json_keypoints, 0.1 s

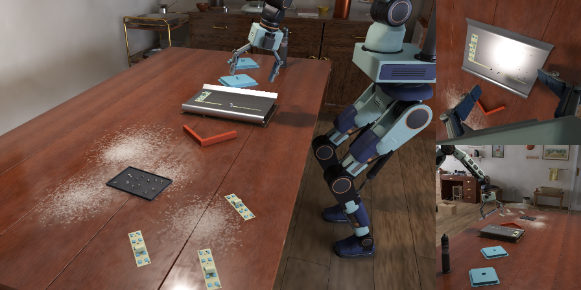R 543 181 141, 26 -8 -96, -94 -25 -24, 137. Base. Camera 632 1401 554, 2 -87 -49, -100 -2 0
{"arm": {"points": [511.7, 190.1, 256.7, 617.4, 200.5, 160.1, 469.6, 161.4, 122.5]}, "base": [0.0, 0.0, 0.000]}

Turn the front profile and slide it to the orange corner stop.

{"arm": {"points": [509.1, 192.4, 242.6, 610.4, 183.2, 141.4, 456.4, 188.3, 109.2]}}
